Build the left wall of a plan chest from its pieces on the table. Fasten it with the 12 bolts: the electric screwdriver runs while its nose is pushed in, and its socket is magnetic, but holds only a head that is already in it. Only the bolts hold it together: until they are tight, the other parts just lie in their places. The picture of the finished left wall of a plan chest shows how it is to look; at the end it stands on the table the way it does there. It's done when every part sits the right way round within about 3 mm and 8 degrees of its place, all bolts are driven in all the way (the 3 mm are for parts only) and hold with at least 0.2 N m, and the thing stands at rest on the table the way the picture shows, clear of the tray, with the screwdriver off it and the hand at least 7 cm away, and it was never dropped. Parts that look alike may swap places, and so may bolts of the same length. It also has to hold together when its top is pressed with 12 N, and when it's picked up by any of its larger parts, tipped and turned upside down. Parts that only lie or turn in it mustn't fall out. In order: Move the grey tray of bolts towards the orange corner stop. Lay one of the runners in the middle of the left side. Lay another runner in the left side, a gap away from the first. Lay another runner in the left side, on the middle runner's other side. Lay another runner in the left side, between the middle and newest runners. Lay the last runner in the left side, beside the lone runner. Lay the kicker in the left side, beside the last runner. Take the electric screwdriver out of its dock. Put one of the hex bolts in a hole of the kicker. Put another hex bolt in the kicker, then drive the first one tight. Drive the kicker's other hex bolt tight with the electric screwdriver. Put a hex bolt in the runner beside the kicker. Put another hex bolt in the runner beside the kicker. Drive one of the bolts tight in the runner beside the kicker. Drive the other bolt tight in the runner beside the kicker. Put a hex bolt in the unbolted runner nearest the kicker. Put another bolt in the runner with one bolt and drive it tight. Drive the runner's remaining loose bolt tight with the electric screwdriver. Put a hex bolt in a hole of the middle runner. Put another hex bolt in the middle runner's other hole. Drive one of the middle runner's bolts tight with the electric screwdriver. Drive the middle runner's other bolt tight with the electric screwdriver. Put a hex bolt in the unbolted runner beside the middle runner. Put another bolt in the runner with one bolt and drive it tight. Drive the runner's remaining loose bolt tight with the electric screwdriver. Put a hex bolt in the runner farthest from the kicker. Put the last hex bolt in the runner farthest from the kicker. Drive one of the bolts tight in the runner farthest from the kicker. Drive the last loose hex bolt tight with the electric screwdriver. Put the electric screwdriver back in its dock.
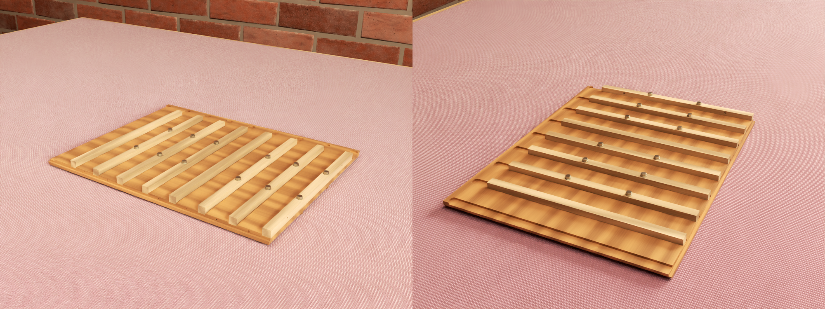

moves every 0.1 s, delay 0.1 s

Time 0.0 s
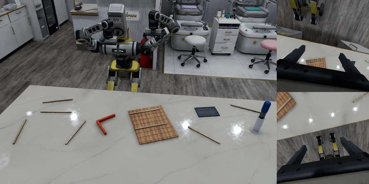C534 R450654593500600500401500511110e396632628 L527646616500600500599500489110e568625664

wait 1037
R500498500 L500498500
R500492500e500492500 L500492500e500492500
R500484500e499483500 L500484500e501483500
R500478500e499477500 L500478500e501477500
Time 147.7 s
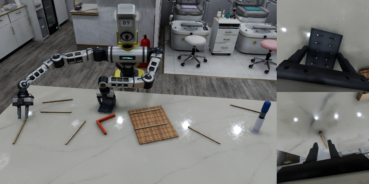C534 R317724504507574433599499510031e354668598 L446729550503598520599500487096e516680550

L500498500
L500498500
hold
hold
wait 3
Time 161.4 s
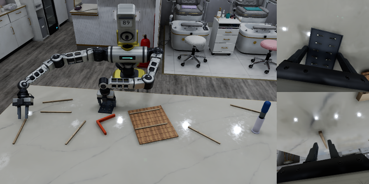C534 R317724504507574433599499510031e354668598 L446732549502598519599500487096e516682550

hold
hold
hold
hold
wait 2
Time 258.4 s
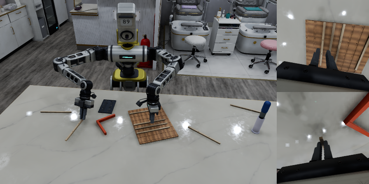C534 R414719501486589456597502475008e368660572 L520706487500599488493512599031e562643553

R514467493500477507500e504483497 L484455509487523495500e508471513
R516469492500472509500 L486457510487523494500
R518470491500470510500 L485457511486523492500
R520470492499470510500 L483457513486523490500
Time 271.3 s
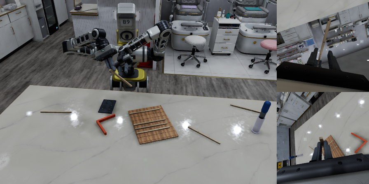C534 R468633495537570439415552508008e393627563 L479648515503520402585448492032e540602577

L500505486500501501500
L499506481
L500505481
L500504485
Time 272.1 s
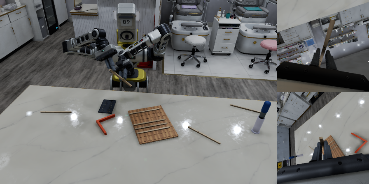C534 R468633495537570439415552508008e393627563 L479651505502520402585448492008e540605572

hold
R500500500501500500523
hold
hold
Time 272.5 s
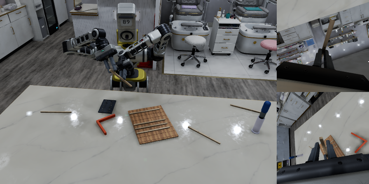C534 R468633495537571440415552509031e393627563 L479651505502520402585448492008e540605572

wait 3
R500500501
R499498502
R498496503
R496493507
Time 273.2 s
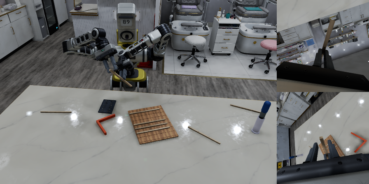C534 R467632496537571440415552509031e393627563 L479651505502520402585448492008e540605572

R494489510 L500500500500500501500
R492484514 L500500500501500503500
R492480516 L501500501502499506500
R491481515 L503499501502498511500
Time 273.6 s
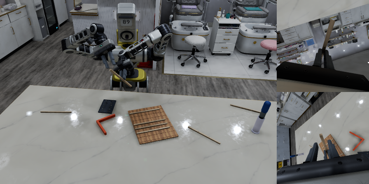C534 R464625502537571440415552509031e391624566 L479651505502522402588453491008e541606572

R491485513 L505500500503497516500
R493490509 L505501500505495522500
R496494506 L506502501506494526500e515506494
R498497503 L506502501506493528500
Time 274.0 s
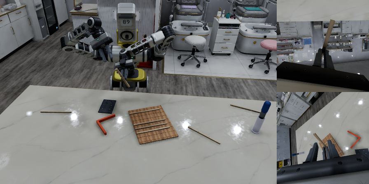C534 R461620506537571440415552509031e389622568 L482651506501528404598483496008e547608570

L506504502507493529500
L507504502507492529500
L507503502507491528500
L507503502508490528500
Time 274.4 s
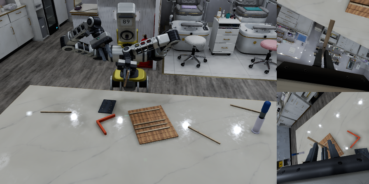C534 R461620506537571440415552509031e389622569 L484652506498536407597521507008e553612568

L507504501508489528500
L507505501508489528500
L507505502507488527500e513509498
L507505502508487527500
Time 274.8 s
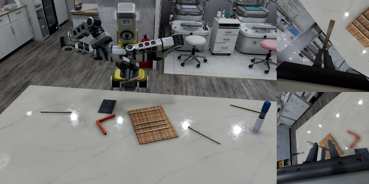C534 R461620506537571440415552509031e389622569 L488654507496547412574561529008e561618565

L507505502508487526500
L508505502509486526500
L507505502509485526500
L507506502509485525500
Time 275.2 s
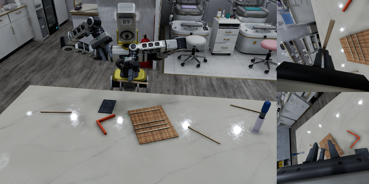C534 R461620506537571440415552509031e389622569 L491656508493556417536579550008e566623564

L507507502509484524500
L507507502509483524500e509508500
L506508503509483524500
L507509503510483524500
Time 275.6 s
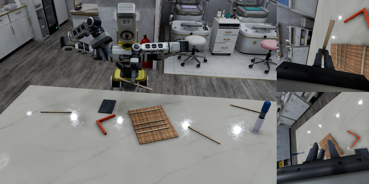C534 R461620506537571440415552509031e389622569 L494659509491564424492576564008e570627563

L507511503510482523500
L507511502510481522500
L506512502510481521500
L507512503511480521500
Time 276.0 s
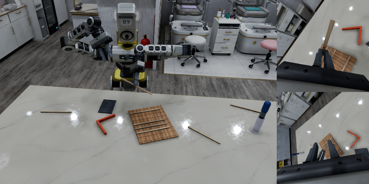C534 R461620506537571440415552509031e389622569 L497664510488571431450556566008e574633563

L508512503511479521500
L508512503511479520500e508507501
L507513503511479519500
L507514504511478518500
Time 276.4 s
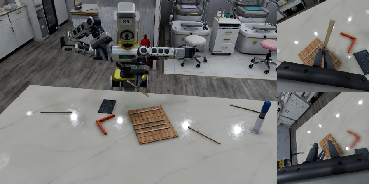C534 R461620506537571440415552509031e389622569 L500670512486578439418525551008e577636563

L507515503511477518500
L507516503512477517500
L508517504512477517500
L508517504512476516500
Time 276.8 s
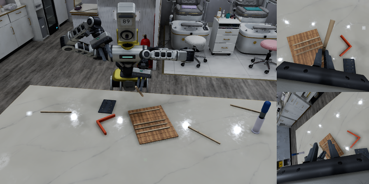C534 R461620506537571440415552509031e389622569 L503677513484584448402494521008e580642563

L507518504512476515500
L507519504512476515500e507509503
L507520504512475514500
L507520505512475513500
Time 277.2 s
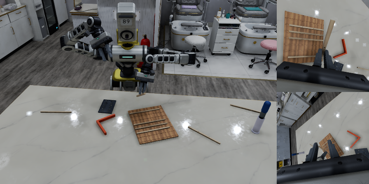C534 R461620506537571440415552509031e389622569 L507685515482589458406471481008e583646564

L507520505513475512500
L507520504513475512500
L508520503513474511500
L508521504513474510500
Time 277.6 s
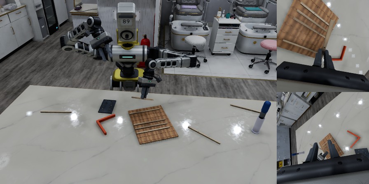C534 R461620506537571440415552509031e389622569 L510694517480592468428464441008e586651565

L508521505513473509500
L508520505513473508500e505506504
L508520505513473508500
L507519503513473507500
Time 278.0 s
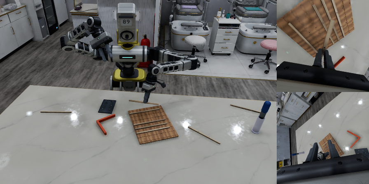C534 R461620506537571440415552509031e389623569 L513703519478595478463471412008e588655567

L506521503513473506500
L507523504513474506500
L508523504513474505500
L507524505512477504500
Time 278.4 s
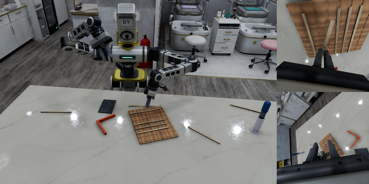C534 R461620506537571440415552509031e389623569 L517713521477596488504489401008e589660567

L505523505509481503500
L504522503506487502500
L503520500504492501500
L501516499503496501500
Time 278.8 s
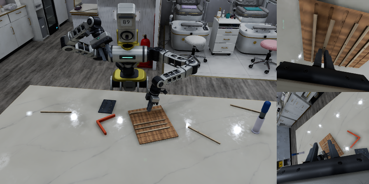C534 R461620506537571440415552509031e389623569 L518723522475597493525500403008e590664568

L499512500
L499507500500500500500
L500503500
hold
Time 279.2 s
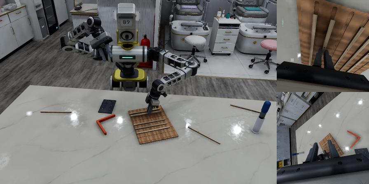C534 R461620506537571440415552509031e389623569 L518726522475597494527501404008e589666568

hold
L500500500
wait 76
L500502499496500499500
L500505498493500498500
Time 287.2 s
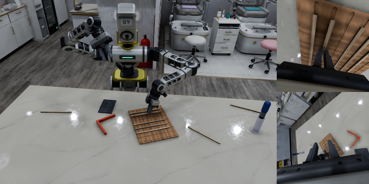C534 R461620506537571440415552509031e389623569 L518727522476597492526498404008e590666568

L500506499494499499500e502498502
L500505500
L500503501
L500502502
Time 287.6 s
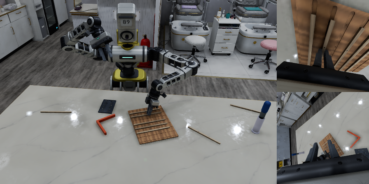C534 R461620506537571440415552509031e389622569 L518728521477596486527493404008e590665568

L499502503501500500500
L499502503502500500500
L500502502504500501500
L500502500506500502500
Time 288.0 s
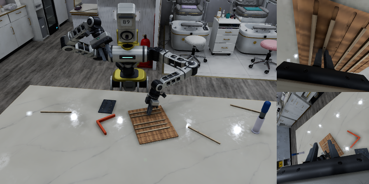C534 R461620506537571440415552509031e389623569 L518729522476597489527495404008e590666568

L500502499505500501500
hold
L500502499500500500500
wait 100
L500502499500500500515
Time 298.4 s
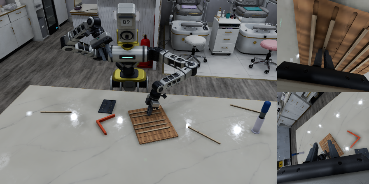C534 R461620506537571440415552509031e389623569 L518729522475597493527500404008e589666568

L500502499500500500512
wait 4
L500500500
L500498500
L500493499
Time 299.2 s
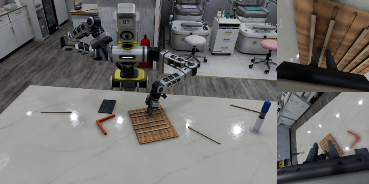C534 R461620506537571440415552509031e389623569 L518729522475597493527500404020e589666568

L500486499
L500481500
L500480500
L500483500
